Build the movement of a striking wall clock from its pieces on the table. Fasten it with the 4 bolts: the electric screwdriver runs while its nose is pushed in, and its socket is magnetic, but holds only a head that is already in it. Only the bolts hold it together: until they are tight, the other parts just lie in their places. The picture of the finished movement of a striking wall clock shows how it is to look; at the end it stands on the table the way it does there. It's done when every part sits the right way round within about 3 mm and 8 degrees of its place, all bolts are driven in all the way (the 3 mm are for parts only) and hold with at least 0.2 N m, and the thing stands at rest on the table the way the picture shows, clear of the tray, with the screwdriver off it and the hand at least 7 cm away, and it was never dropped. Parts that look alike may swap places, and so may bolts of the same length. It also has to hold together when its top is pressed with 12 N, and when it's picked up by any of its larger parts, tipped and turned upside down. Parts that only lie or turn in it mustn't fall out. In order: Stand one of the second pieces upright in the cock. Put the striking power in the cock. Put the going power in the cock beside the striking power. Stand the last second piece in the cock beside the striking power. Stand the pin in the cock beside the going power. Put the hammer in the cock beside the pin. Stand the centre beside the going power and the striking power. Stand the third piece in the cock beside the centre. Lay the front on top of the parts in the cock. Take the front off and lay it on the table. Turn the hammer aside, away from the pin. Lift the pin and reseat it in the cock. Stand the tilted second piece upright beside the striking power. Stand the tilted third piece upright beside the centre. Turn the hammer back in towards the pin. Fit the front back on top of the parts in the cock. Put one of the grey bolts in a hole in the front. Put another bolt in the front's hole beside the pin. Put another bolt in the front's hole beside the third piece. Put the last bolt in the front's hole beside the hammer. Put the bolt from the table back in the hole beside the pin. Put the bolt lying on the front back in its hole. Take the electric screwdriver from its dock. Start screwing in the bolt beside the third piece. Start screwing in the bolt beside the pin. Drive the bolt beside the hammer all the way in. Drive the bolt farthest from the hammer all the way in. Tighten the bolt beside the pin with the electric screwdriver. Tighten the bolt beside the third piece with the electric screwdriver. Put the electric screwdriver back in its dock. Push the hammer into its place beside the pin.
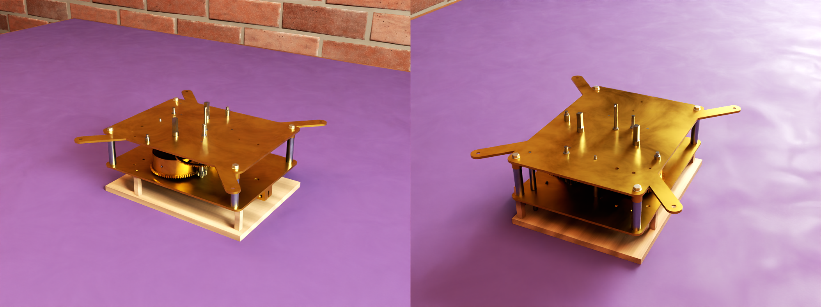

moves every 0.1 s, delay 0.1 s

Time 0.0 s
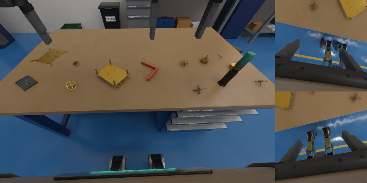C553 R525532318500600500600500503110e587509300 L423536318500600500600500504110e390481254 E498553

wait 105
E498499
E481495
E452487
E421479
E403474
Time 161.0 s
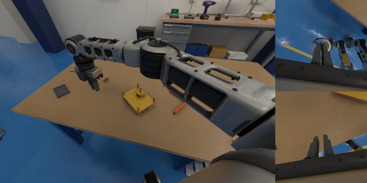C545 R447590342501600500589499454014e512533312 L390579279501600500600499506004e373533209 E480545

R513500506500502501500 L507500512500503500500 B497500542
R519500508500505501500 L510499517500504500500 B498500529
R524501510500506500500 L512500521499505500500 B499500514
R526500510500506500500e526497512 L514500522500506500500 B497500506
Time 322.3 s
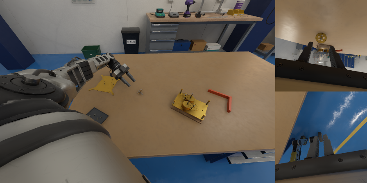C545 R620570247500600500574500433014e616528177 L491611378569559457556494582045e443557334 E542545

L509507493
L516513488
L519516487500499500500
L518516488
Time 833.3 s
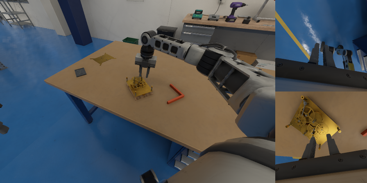C545 R509595377492600500598507479030e564542326 L393580282500600500591500541012e377547216 E475545

R499500501501491499500
R497500501501486499500
R496501501501483499500
R496501502501482499500e494496502
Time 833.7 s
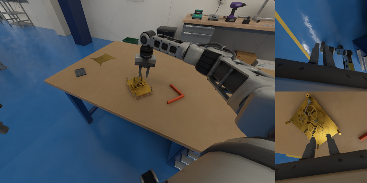C545 R508595378493600501600507494030e563542326 L393580282500600500591500541012e377547216 E475545

R497501502501483499500
R497501502501483499500
R497501502501482498500
R496501502501483498500
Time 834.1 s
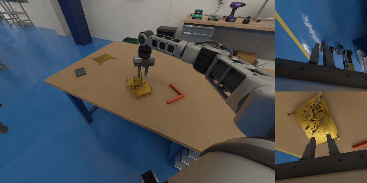C545 R507595378495600500598505521030e560541326 L393579282500600500591500541012e377546216 E475545

R496501502501483499500
R497501502501483499500
R497501502500483499500
R496501501500483499500
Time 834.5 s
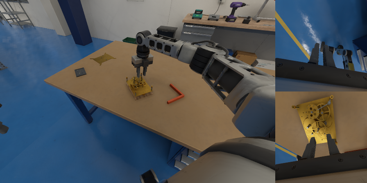C545 R505596379497600501589502546030e557541327 L393579282500600500591500541012e377546216 E475545

R496501502500483499500
R496501502501482499500
R496501502501482499500
R496501501500483499500
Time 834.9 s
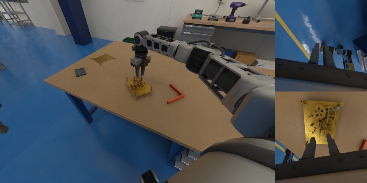C545 R504596380498600501573501568030e554540327 L393579282500600500591500541012e377546216 E475545

R497501501500485498500
R498501501500489499500
R499501501500494500500
hold
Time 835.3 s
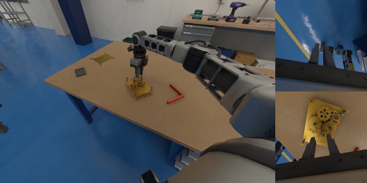C545 R503596381500600500558500581030e551540327 L393579282500600500591500541012e377546216 E475545

hold
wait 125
R500499500
R501490499e502492501
R501480499
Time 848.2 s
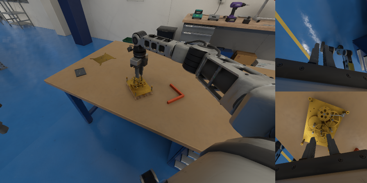C545 R503597381500600500558500582030e551540327 L393579282500600500591500541012e377546216 E475545

R500477500
R499481501
R499489501
R500496500
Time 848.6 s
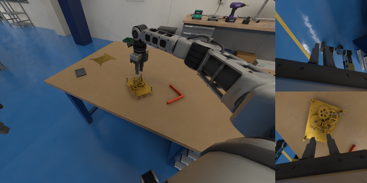C545 R503589381500600500558500582030e552537328 L393581282500600500591500541012e377547215 E475545

hold
hold
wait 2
R499500500 L500500499 B500500504
R494500500500499500500 L498500495500499500500 B501500513
